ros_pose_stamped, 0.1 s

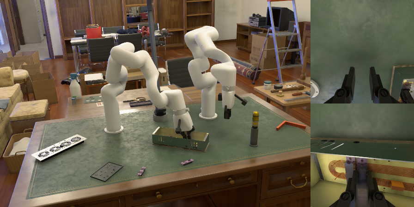R 395 57 49, 14 19 -97, -57 -79 -24, 15. L 381 314 150, 0 0 -100, 77 -63 0, 26. Camera 1867 -446 856, -91 20 -36, 24 97 -5
right_pose: {position: {x: 0.3948, y: 0.0571, z: 0.0486}, orientation: {x: -0.945, y: 0.305, z: -0.039, w: 0.112}}
right_gripper: {position: 0.0146}
left_pose: {position: {x: 0.3814, y: 0.3140, z: 0.1503}, orientation: {x: 0.904, y: 0.427, z: 0.001, w: 0.001}}
left_gripper: {position: 0.0255}

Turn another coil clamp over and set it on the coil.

right_pose: {position: {x: 0.3957, y: 0.0564, z: 0.0476}, orientation: {x: -0.945, y: 0.305, z: -0.039, w: 0.110}}
right_gripper: {position: 0.0000}
left_pose: {position: {x: 0.3813, y: 0.3140, z: 0.1504}, orientation: {x: 0.904, y: 0.427, z: 0.001, w: 0.001}}
